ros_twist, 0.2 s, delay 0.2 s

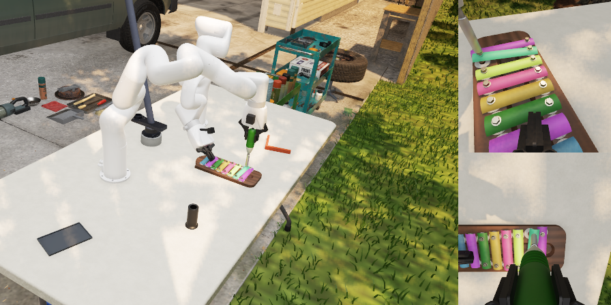R 494 49 190, 1 5 -100, 100 4 1, 35. L 331 -3 49, 78 -26 -56, -31 -95 1, 0. Camera 1058 -1475 1010, -35 80 -49, 88 46 12

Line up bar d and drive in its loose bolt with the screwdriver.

right_twist: {linear: {x: 0.000, y: 0.000, z: 0.000}, angular: {x: 0.00, y: 0.00, z: 0.00}}
right_gripper: {position: 0.026}
left_twist: {linear: {x: 0.000, y: 0.000, z: 0.000}, angular: {x: 0.00, y: 0.00, z: 0.00}}
left_gripper: {position: 0.001}
